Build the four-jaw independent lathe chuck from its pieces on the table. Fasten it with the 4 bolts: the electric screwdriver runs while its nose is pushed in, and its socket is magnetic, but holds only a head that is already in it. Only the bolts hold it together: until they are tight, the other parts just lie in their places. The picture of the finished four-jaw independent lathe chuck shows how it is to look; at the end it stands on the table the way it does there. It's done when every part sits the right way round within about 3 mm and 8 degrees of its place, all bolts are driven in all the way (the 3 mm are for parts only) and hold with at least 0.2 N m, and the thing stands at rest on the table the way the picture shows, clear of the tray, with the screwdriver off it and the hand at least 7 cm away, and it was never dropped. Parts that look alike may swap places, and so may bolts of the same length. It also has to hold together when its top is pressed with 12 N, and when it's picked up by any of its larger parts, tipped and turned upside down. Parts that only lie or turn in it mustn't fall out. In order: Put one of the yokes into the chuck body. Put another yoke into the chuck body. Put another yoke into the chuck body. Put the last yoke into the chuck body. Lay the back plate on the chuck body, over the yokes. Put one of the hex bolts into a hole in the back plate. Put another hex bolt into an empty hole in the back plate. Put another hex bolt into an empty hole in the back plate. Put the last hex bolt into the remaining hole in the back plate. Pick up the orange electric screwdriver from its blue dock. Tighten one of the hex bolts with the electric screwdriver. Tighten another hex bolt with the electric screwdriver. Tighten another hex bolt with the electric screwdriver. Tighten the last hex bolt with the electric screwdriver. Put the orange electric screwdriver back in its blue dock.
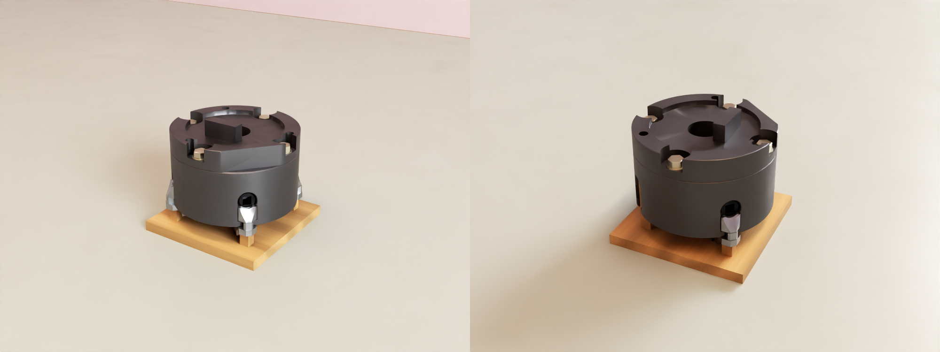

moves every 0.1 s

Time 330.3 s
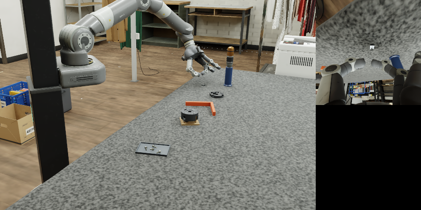C521 R563631709535584459581494558014t500480658i530625657m500517660r470622659e475527676

R507507505497500496500
R503503501
R500500501500499499500
hold
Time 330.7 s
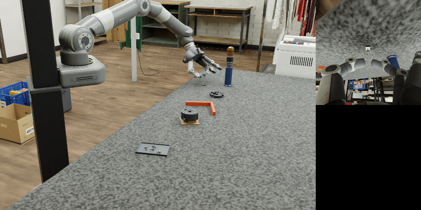C521 R565632710538582457581493559014t500480658i530625657m500517660r470622659e474532678

hold
hold
R500500499
hold
hold
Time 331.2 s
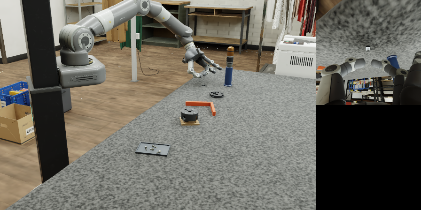C521 R565632710539582457581493559014t500480658i530625657m500517660r470622659e474532678

hold
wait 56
R501503500
R501508500
R502515499
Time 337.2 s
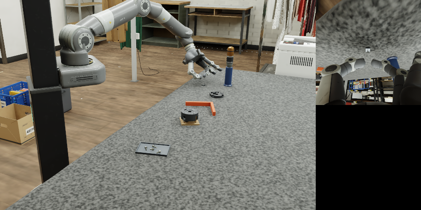C521 R565635710538582457581493559014t500480658i530625657m500517660r470622659e475533679

R502520499e506512499
R502520499
R502516499
R501510500
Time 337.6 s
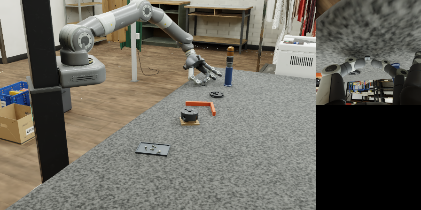C521 R566643710538582457581493559014t500480658i530625657m500517660r470622659e477539679

R500506500
R500502500i500501499
hold
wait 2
Ri500499500
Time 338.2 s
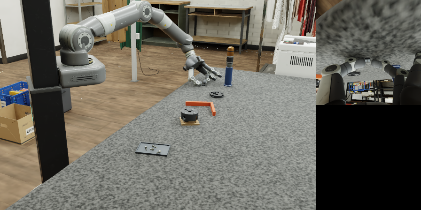C521 R566644710539582457581493559014t500480658i530625656m500517660r470622659e477539679

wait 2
Ri500498502
Ri500498502
R500501500
Ri500498502
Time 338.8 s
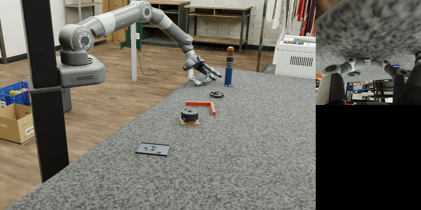C521 R566644710539582457581492559014t500480658i530625656m500517660r470622659e477540679

hold
R499501499
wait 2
R500501500i500498502
Rt500500499
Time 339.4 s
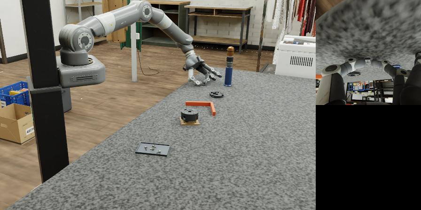C521 R566644710539582457581492559013t500480658i530625656m500517660r470622659e477539679

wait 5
Rt500500501
Ri500498502
hold
hold
hold
Ri500498502
hold
hold
Rt500499500i500497502
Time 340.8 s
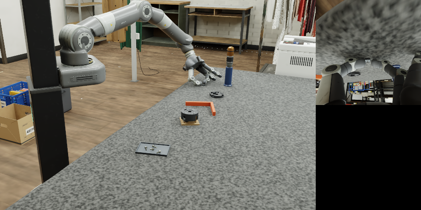C521 R566644710539582457581492559013t500481658i530625657m500517660r470622659e477539679

Ri500497503
Rt500505500i500499500m500495500r500503497
Ri500501500
Rm500495500
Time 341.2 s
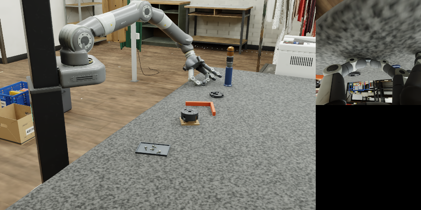C521 R566644710539582457581492559007t500484658i530625656m500514660r470621660e477539679

Rt500504500m500495500r500503497
Rt500500499i500498502m500497498r500502498
Rt500501498i500494505m500495497r500499501
Ri500493506r500497502
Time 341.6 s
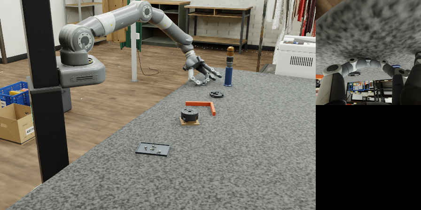C521 R566644710539582457581492559006t500483658i530624657m500513660r470620662e477539679

Rt500503498i500493506m500495497r500496503
Ri500493506r500496503
Ri500493506m500495498r500493505
R500498499i500492506
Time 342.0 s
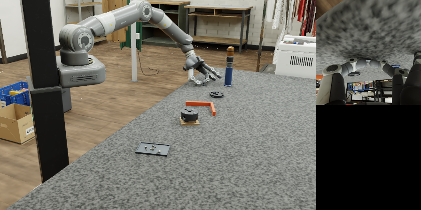C521 R566644710539582458580492559006t500483658i530623658m500513660r470613666e477539679

R500492499r500495504
R500487499i500492506r500496503
R501485499i500492505r500498501
R501488499i500493505r500502498
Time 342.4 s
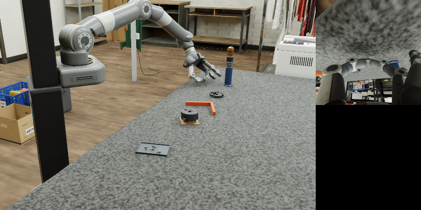C521 R566639710539582457580493559006t500483658i530614665m500513661r470609670e476536678

R500493500i500494504r500501499
R500498500i500496503r500498501
Ri500495503r500496502
hold
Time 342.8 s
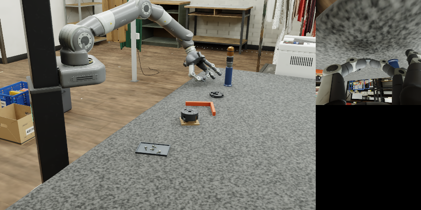C521 R566638710539582457581493559006t500483658i530607670m500513661r470607670e476535678

Rm500495497r500497501
hold
hold
hold
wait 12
